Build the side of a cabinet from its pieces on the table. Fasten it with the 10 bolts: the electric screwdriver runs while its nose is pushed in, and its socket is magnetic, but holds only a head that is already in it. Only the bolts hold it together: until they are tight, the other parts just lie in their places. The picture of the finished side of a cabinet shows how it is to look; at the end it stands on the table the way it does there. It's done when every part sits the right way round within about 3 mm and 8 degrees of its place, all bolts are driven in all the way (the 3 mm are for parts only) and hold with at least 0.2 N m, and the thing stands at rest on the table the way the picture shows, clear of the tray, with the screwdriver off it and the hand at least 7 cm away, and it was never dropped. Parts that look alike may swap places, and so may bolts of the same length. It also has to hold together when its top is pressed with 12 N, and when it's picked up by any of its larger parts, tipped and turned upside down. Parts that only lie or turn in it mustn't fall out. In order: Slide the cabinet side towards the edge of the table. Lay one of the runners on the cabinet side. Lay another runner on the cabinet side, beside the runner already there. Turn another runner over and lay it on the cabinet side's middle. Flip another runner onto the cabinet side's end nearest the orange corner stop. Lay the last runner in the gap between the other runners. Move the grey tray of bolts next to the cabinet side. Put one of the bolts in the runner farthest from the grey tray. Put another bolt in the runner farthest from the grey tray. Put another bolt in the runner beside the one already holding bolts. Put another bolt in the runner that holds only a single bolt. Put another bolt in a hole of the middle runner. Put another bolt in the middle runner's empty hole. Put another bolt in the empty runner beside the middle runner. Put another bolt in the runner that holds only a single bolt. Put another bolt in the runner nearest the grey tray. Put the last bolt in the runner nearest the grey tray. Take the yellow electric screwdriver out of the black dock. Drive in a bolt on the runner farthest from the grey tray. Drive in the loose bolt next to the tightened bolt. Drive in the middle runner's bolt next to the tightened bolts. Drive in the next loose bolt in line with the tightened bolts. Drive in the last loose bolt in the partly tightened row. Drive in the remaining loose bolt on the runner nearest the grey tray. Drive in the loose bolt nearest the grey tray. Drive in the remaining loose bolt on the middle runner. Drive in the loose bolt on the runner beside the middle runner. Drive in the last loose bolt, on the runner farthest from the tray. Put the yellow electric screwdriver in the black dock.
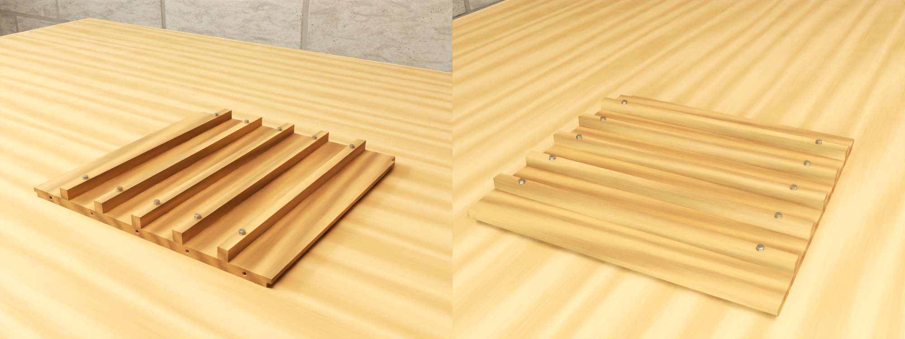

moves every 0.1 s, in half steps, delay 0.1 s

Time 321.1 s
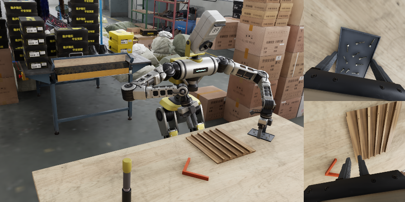C523 R570687606538592489582472551020e478645619 L688724655499600500560500580096e696649723

hold
hold
hold
hold
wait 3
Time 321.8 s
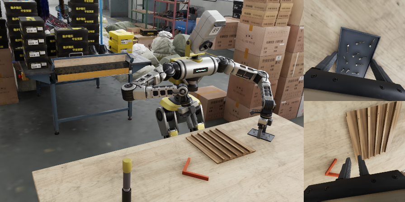C523 R570687606538592489582472551020e478645619 L688724655500600500560500580096e696649723

hold
hold
hold
hold
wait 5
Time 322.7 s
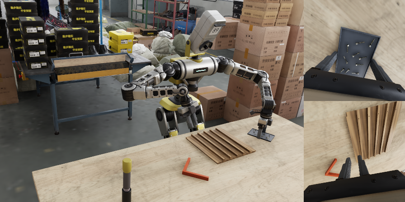C523 R570687606538592489582472551020e478645619 L688724655499600500560500580096e696649723

hold
hold
hold
hold
hold
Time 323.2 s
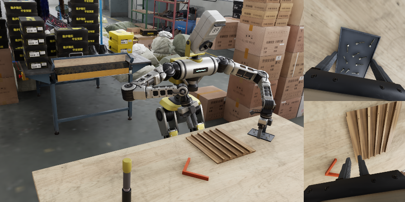C523 R570687606538592489582472551020e478645619 L688724655499600500560500580096e696649723

hold
hold
hold
hold
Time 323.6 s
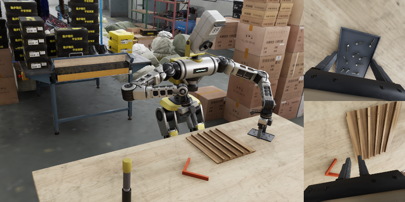C523 R570687606538592489582472551020e478645619 L688724655499600500560500580096e696649723

hold
hold
hold
hold
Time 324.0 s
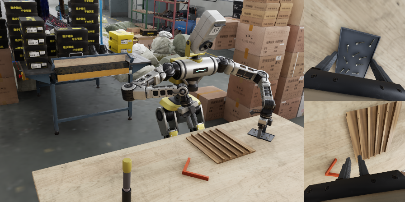C523 R570687606538592489582472551020e478645619 L688724655499600500560500580096e696649723

hold
hold
hold
hold
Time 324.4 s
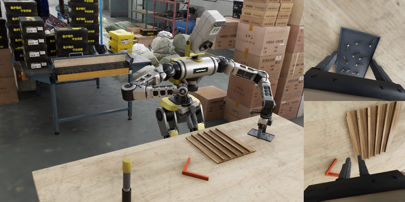C523 R570687606538592489582472551020e478645619 L688724655499600500560500580096e696649723

hold
hold
hold
hold
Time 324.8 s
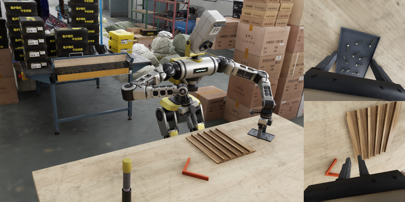C523 R570687606538592489582472551020e478645619 L688724655499600500560500580096e696649723

hold
hold
hold
hold
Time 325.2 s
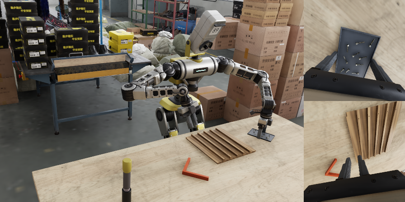C523 R570687606538592489582472551020e478645619 L688724655499600500560500580096e696649723

hold
hold
hold
hold
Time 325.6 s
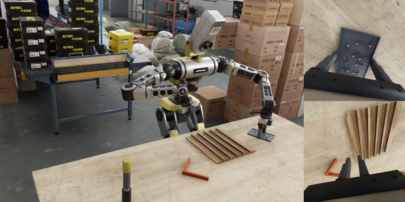C523 R570687606538592489582472551020e478645619 L688724655499600500560500580096e696649723

hold
hold
hold
hold
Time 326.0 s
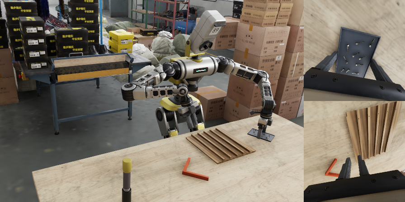C523 R570687606538592489582472551020e478645619 L688724655500600500560500580096e696649723

hold
hold
hold
hold
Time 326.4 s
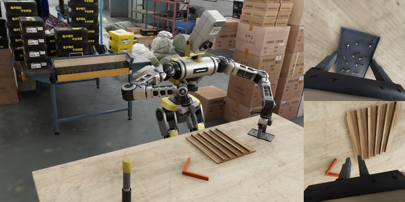C523 R570687606538592489582472551020e478645619 L688724655499600500560500580096e696649723

hold
L500504500500498500514
hold
hold
hold
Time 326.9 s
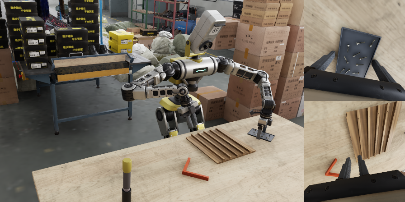C523 R569687606538592489582472551020e478645619 L688724654500600500559500581110e696649723

R500498500503502500506 L500502503
R497494497507506499500 L500494503
R496490493516512496517 L501480504500500500496
R493484490528520495500 L501460501497500497500
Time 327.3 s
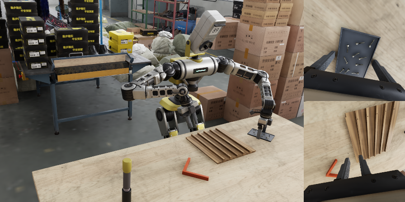C523 R569686605538592493584468545040e477645619 L688723655500600500559500581106e696648724

R492478489540526495517 L499452499493498493469
R490474487547530494500 L492456500486496480500
R492472486548532493516 L482470498478492463460
R489474486548534493500 L475486499470488448460
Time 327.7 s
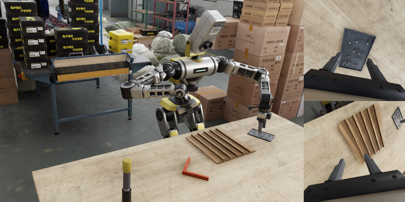C523 R567681603543590512588456517071e477643619 L687714655511599493557499582060e697646727

R489476486550534491515 L472500497464488443476
R490476484550534491500 L472510494464490446500e489536471
R490476481548534493510 L476516492471490456500
R490476481550534494500 L485520493481494471500
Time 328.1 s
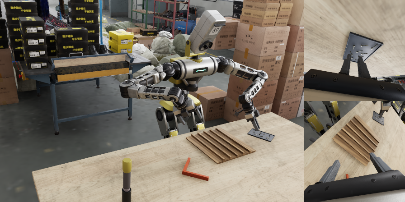C523 R565675599554578532584452476098e475642620 L680715654550582473549499587020e696650726

R490474481550534494500 L492522497489498486500
R491472479548534493500 L497516500
R489474477547532491500 L499508501
R491478479545530492500 L500504500
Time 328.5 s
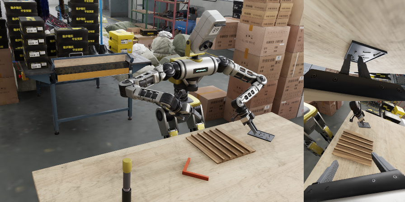C523 R563669594569558543569466436098e474641622 L679719654559575468548500588020e694656722

R492482483538526494505
R496486487527518496500
R497492491514510497500
R500498497507504499497
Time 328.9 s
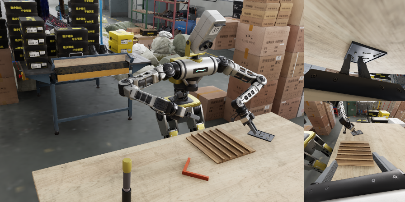C523 R561666591577547544558479421103e473641622 L679719654558575468548500588020e694657721

hold
hold
hold
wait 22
L500500500500500500496
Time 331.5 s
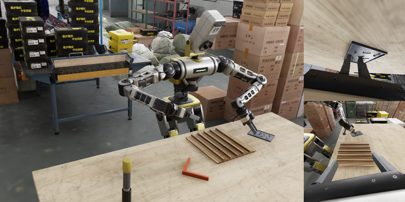C523 R561666591577546544557480420100e473641623 L679719654558575468548500588020e694657721

L500506500
L500512500
L500516503
L500516503
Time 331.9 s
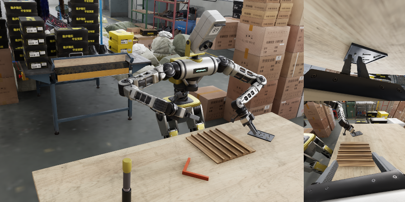C523 R561666591577546544557480420100e473641623 L679721654558575468548500588016e693657721

L500512503
L500506500501500499503
hold
R501500499 L500506500501502501481
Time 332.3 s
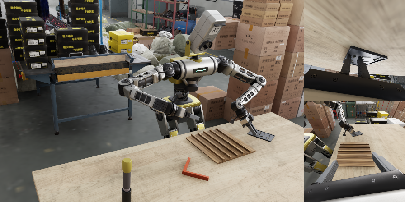C523 R561665591577546544557480420100e473641623 L679722654559574468548500588019e693658721

hold
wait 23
L503502503
L503492503
L497478497501498501500
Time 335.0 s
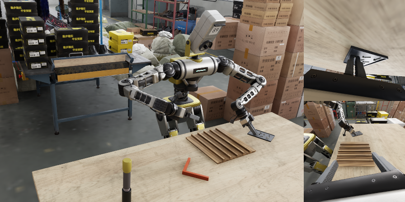C523 R561666591577546544557480420100e473641622 L679722654558575468548500587006e693657722

L489464486500494506500
L477458473498490516500
L460456458497484525500
L442462445496478534500
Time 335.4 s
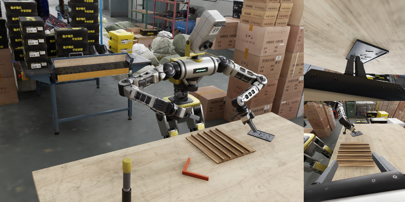C523 R562665591577546544557480420100e473641622 L675714650554579471543504590006e693656716

L431470433496474542500
L425478425496472545500
L420480419495472547500
L417484419495472547500
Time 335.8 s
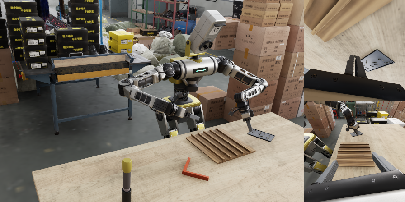C523 R562665591577546544557480420100e473641622 L662708637535591477524515596006e689658704

L420488422495470547500
L421492423495470549500e460516447
L420494422495470549500
L418498420493470548500
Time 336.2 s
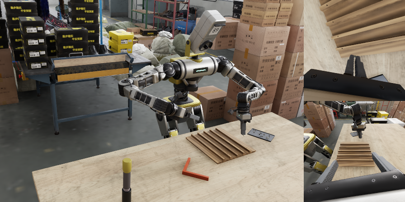C523 R562665591577546544557480420100e473641622 L644705619505597478494522597006e681662690

L415504420493470548500
L417508422493468551500
L420510422493468551500
L424512423493470548500
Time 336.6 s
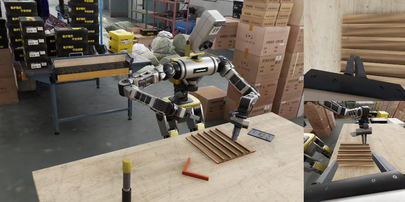C523 R562665591577546544557480420100e473641622 L625706602475593473464517592006e669668681

L429516426493470545500
L442522437495474538500
L459528454497482528500
L477528473497490517500
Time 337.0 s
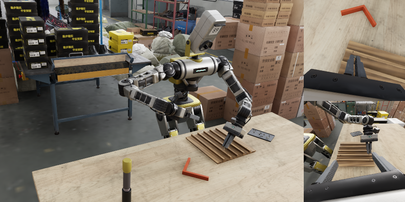C523 R561665591577546544557480420100e473641622 L608709585451578461440502580006e654674675

L490522490
L499514499
L501506501499498499500
L501502501
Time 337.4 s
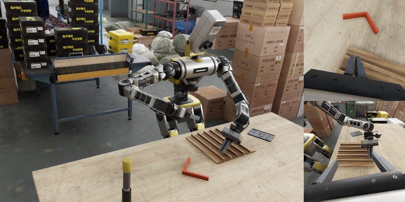C523 R562665591577546544557480420100e473641622 L606713582448575459437500578006e652676675

hold
hold
hold
hold
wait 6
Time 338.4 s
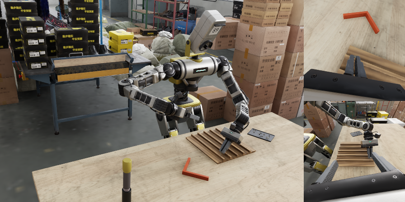C523 R562665591577546544557480420100e473641622 L606713583449575458437500577006e652676676

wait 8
L503502500
L503506500
L503510500
L500512500
L500510500
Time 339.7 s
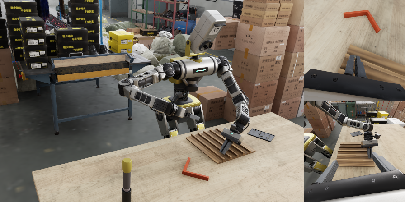C523 R562665591577546544557480420100e473641622 L607715583449575458437500577006e652676676

L500506500
hold
L500502500
hold
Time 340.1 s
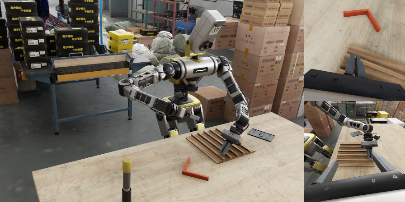C523 R562665591577546544557480420100e473641622 L607716583448575458437500578006e651677676

hold
hold
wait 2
L500502500
L500504500
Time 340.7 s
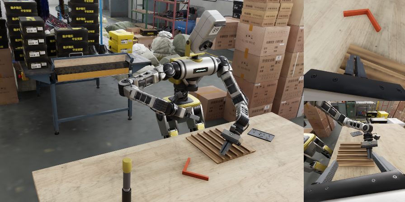C523 R562665591577546544557480420100e473641622 L607716583449575458437500577006e651677676

L500506500
hold
hold
hold
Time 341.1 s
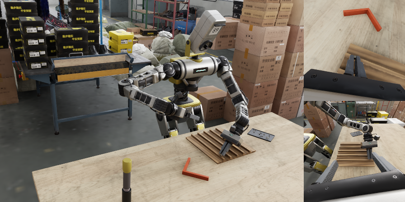C523 R562665591577546544557480420100e473641622 L607717583449575458437500577006e651677676

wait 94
L500500500500500500514
hold
hold
hold
hold
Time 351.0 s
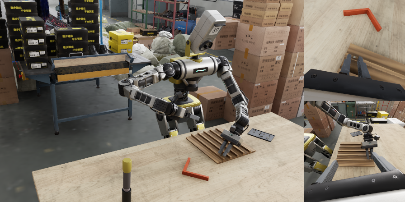C523 R562665591577546544557480420100e473641622 L607717583449575458437500577020e651677676

L500492503
L503482506
L513472510503494503500
L522464515510486507500
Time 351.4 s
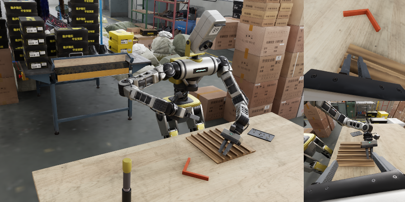C523 R561665591577546544557480420100e473641622 L607715583449575458437500577020e652677676

L535466525518472513500
L549470534524458519500
L560482542528448526500
L564488547532442530500
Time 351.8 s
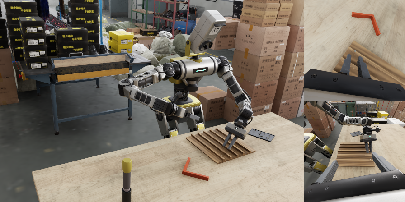C523 R561665591577546544557480420100e473641622 L615708589451575456423485562020e659678682

L567492549533438532500e523526556
L567494549532438530500
L568496551530438532500
L568496551532438533500
